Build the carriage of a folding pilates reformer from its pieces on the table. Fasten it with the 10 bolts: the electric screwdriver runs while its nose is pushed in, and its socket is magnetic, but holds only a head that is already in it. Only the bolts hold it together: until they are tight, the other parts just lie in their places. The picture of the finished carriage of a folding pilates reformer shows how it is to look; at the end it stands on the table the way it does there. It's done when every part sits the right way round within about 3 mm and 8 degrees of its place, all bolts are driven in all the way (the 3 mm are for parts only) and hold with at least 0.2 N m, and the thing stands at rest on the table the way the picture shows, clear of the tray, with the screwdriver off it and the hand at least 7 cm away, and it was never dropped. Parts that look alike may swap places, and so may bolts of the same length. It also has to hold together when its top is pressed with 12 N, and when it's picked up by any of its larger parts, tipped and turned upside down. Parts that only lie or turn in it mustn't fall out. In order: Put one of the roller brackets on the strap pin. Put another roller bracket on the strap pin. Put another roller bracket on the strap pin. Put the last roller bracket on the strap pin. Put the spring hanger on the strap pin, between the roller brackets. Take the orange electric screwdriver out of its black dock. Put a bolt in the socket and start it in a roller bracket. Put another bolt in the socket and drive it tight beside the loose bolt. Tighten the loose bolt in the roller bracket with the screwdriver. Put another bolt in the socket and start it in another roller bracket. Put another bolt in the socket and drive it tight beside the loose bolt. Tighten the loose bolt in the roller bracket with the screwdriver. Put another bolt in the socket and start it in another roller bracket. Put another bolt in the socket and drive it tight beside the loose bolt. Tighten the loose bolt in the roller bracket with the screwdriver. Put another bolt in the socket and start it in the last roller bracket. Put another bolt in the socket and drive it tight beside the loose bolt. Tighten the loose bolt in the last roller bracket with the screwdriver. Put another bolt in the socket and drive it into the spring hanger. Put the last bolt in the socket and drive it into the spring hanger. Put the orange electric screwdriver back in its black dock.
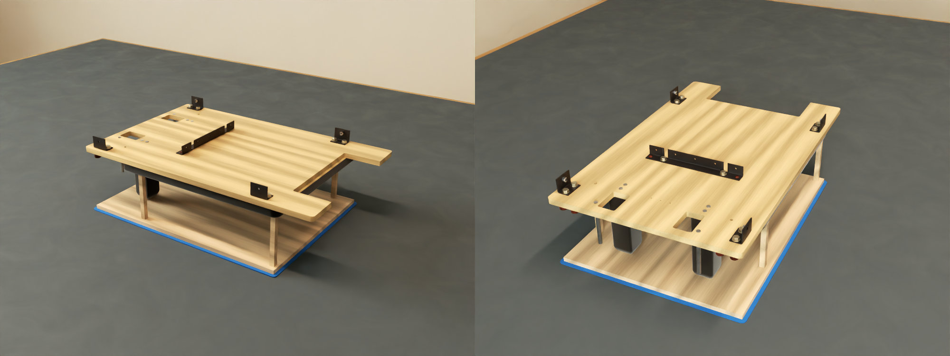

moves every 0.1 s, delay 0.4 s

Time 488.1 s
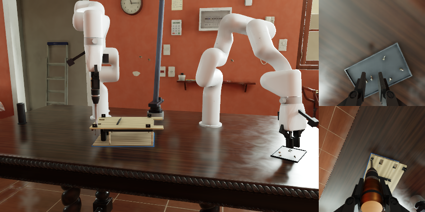C511 R433536521499600500469500595034e414462625 L630591498506599484407500463026e594467581

R502484500
R503491501
R503498502
R502497501
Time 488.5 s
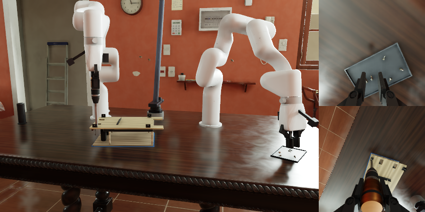C511 R433534521499600499469500595034e414462626 L630591498506599484407500463026e594467581

hold
R501500500
hold
hold
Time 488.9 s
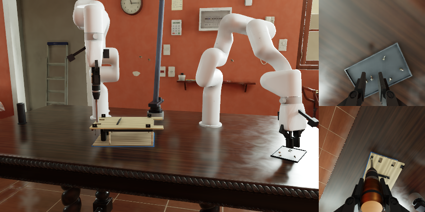C511 R434531522499600500469500595034e414462626 L630591498506599484407500463026e594467581

hold
hold
hold
hold
hold
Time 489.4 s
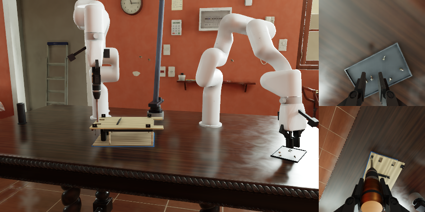C511 R434531522499600500469500595034e414462626 L630591498506599484407500463026e594467581

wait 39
L500500500500500500483
L501501500498500499500
L501502501496500498500
L501504501495500498500
L502504500495500498500
L501506500496500498500
L500507501
L499505500
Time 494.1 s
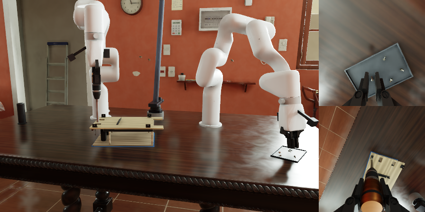C511 R434531522499600500469500595034e414462626 L631592498508598480407500463007e594467581

hold
L500500500
hold
hold
